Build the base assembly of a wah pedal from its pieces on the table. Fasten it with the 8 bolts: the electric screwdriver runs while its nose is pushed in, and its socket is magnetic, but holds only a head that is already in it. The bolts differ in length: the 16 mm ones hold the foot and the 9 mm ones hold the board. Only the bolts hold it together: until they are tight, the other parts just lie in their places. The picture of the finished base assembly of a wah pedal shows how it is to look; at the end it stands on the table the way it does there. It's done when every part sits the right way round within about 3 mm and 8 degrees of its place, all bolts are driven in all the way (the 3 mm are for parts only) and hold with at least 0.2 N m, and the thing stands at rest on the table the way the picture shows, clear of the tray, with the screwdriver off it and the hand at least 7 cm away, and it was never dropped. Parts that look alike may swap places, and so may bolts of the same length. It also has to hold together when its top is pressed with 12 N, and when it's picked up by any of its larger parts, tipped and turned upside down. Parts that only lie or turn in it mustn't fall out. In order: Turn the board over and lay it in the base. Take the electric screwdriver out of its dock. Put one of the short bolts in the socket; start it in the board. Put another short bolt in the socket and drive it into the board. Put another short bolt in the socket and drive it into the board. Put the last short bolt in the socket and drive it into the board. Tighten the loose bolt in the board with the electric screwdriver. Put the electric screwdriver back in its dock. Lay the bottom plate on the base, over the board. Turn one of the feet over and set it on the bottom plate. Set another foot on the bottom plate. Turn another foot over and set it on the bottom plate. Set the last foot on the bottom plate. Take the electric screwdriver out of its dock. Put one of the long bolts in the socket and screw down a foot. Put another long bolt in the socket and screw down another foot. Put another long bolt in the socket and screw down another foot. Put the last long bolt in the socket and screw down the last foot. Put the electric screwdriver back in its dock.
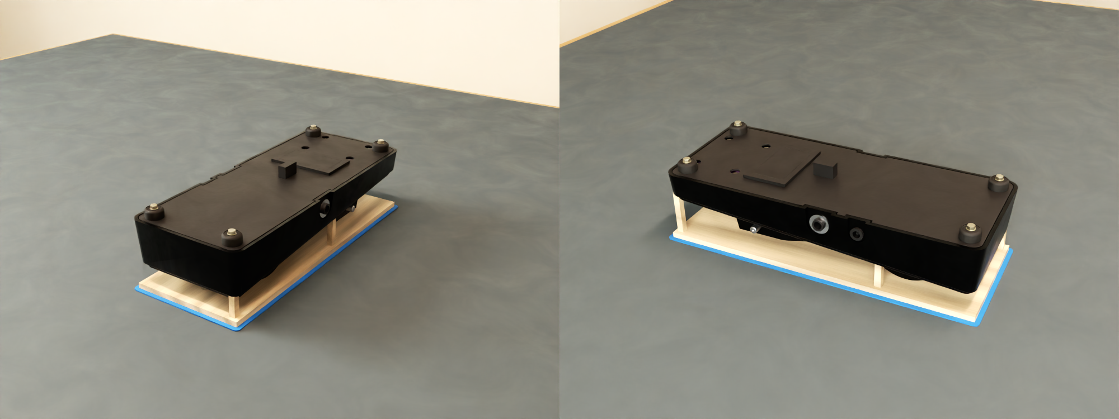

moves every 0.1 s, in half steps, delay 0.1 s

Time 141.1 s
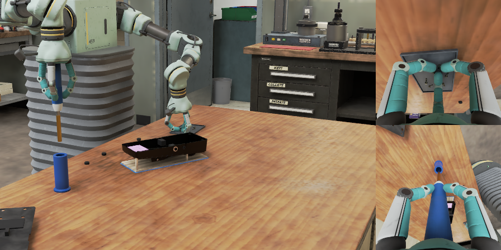C515 R410573611500600501497499600023t500483646i516510646m482512646e367519667 L495641765508598515400509496012t500514633i512493633m488493633e503565824

hold
hold
Lt500496500i497501500m503502500
Lt500495500i495502500m505503500
Lt500495500
Lt500495500i495503500m505503500
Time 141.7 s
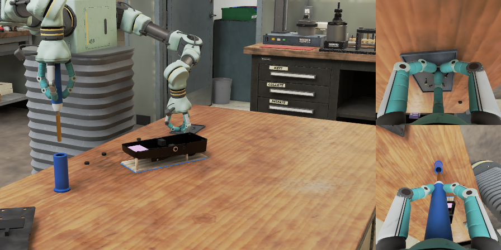C515 R410572611500600500497500600023t500483646i516510646m482512646e366519667 L495641765508598515400509497005t500510633i509494633m491495633e503565824

Lt500500499i499501499m503502499
Lt500494496i492505494m508505494
L500498502t500488491i484510486m516510485
Lt500483487i479512479m521512478
Lt500485488i481511481m520511480
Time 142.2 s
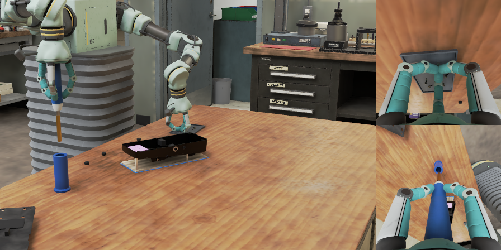C515 R410572611500600500497500600023t500483646i516510646m482512646e366519667 L495641765508598515400509496000t500506631i505497631m494497632e503565824

L500494504i481511481
Ri465486476 L500498504t500485488m521512480
hold
L498500502i480511480
Rt500520489i465485475m535485474
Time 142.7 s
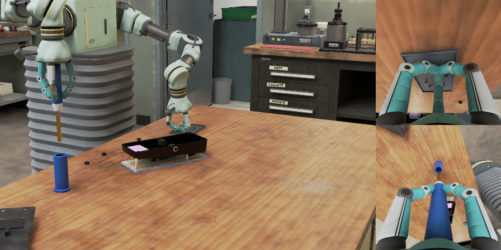C515 R410572611500600500497500600023t500483645i516510646m482512646e366519667 L495641765508598515400509496000t500506631i505497631m494497632e503565824

Lm521512479
hold
hold
L500490504t500487490i482510483m519510482
L500480504t500495495i491505491m510505491
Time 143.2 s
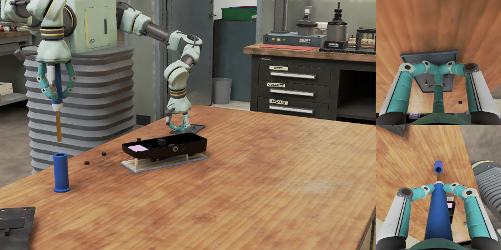C515 R410572611500600500497500600023t500483646i516510646m482512646e366519667 L495641765508598515400509497000t500506631i505497632m494497632e503565824

L500470504t500504500i503498499m498498499
L498466504t500508501i507496501m494496501
L498470504m494496501
hold
hold
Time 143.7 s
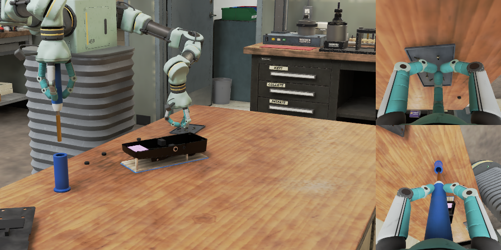C515 R410572611500600500497500600023t500483646i516510646m482512646e366519667 L495636766508598515400509497010t500514632i511494632m489494633e504561824

L500496502
hold
hold
hold
hold
hold
hold
hold
hold
hold
hold
hold
hold
hold
hold
hold
hold
hold
hold
hold
hold
Ri465486475
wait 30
L498500502500496500500
L498504500500490500500
L498508498500484500500
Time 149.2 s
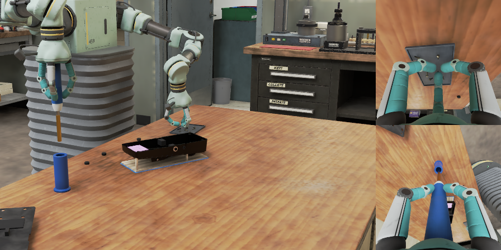C515 R410572611500600500497500600023t500483646i516510646m482512646e366519667 L495636765508598516401509494012t500514632i512493633m488493633e504561823

L496510496500482500500
L496510496500480500500
L496510498500480500500
L496510498500480500500
L496510500
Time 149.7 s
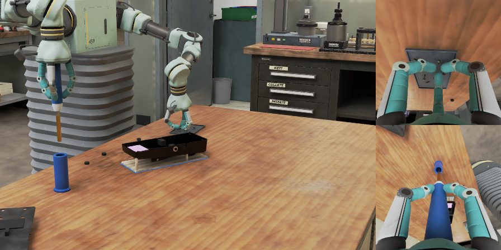C515 R410572611500600500497500600023t500483646i516510646m482512646e366519667 L494639764505598517402509480012t500514632i512493633m488493633e503562821

L496508500
L498506502
L500504502
L500506502
L500506502
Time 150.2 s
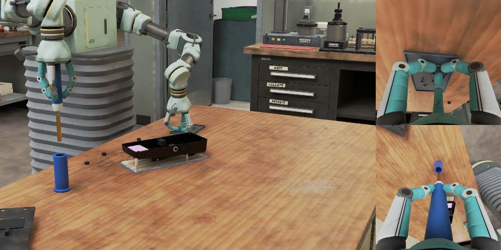C515 R410572611500600500497500600023t500483646i516510646m482512646e366519667 L494641764505598517403509478012t500514632i512493633m488493633e502563821

L498506502
L498504504
L498496504
L500496504
Lt500501501
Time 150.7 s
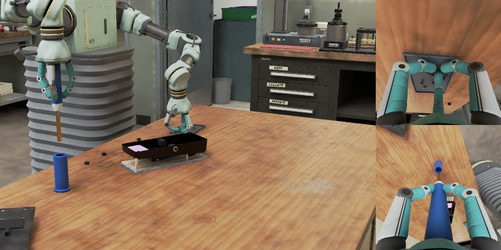C515 R410572611500600500497500600023t500483646i516510646m482512646e366519667 L494641764505598517403509478011t500514632i512493632m488493633e502564821

hold
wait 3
Lt500497500i497501500m503502500
Lt500495500i496502500m504503500
L498498504500498500500t500495500m504502500
Lt500495500i496503500m505502500
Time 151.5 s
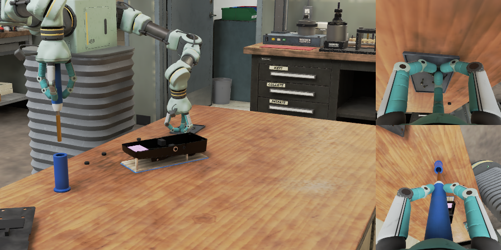C515 R410572611500600500497500600023t500483646i516510646m482512646e366519667 L494641764505598517403509478006t500511633i509494633m490495633e502563821

Lt500501500i501500500m505502500
L500498502t500500499i500501500m502501500
Lt500494496i492505494m508505494
Lt500486491i483509486m515509485
Rm536485473 Lt500483487i479512479m520512478
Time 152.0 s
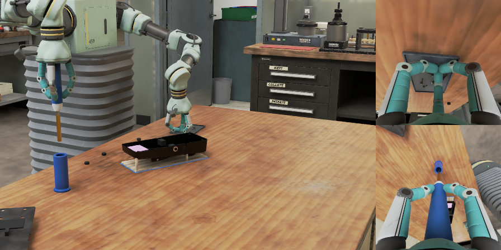C515 R410572611500600500497500600023t500483646i516510646m482512646e366519667 L494641764505598517403509477000t500508632i507496632m495497632e502563821

Li479512480
Rt500519490 Lt500485488m519512480
Ri465486476
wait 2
Ri465486475
hold
L500494504t500486489i481511482m519511481
L500484504t500492493i488507489m512507488
L500474504t500502499i499500498m500500497
L498466502t500507501i506496501m493496501
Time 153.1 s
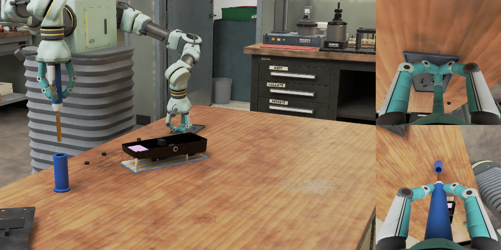C515 R410572611500600500497500600023t500483646i516510646m482512646e366519667 L494640764505598517403509477000t500506631i506497631m495497632e503562821

L498468504t500507502
Li505497502
L500488504
hold
hold
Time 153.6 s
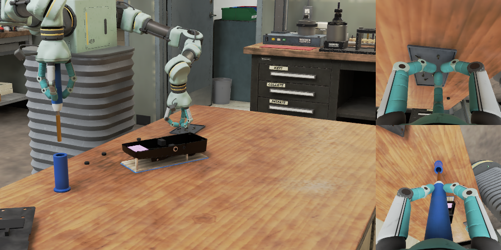C515 R410572611500600500497500600023t500483646i516510646m482512646e366519667 L494636764505598517403509477011t500514633i512493632m488493633e504559821

hold
hold
hold
hold
hold
hold
hold
hold
hold
Rm535484473
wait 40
L498500500498496500500
L498504498498490500500
L498508496500484500500
L498510496500482500500
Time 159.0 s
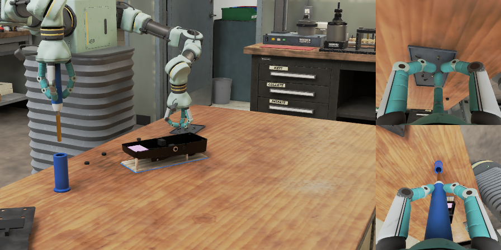C515 R410572611500600500497500600023t500482646i516510646m482512646e366519667 L494636763504598517404509472011t500514633i512493632m488493633e504560821

L496510498500482500500
L496510498498482500500
L496510498500484500500
L498510498500488500500
L498508500
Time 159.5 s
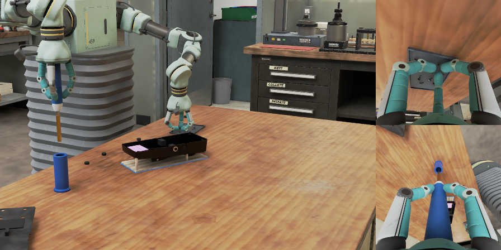C515 R410572611500600500497500600023t500482646i516510646m482512646e366519667 L493639762502598518409509461011t500514633i512493632m488493633e502561819

L498506502
L498504504
L498506504
L500506504
L500506504
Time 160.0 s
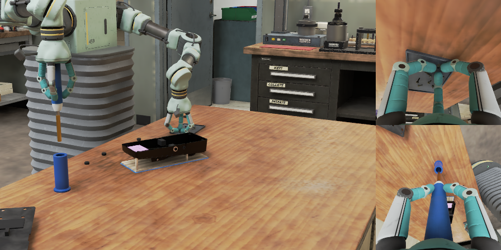C515 R410572611500600500497500600023t500482646i516510646m482512646e366519667 L493641762501598518409508460011t500513632i512493632m488493633e502562819

L500496504
hold
Lt500501501
L500498502
hold
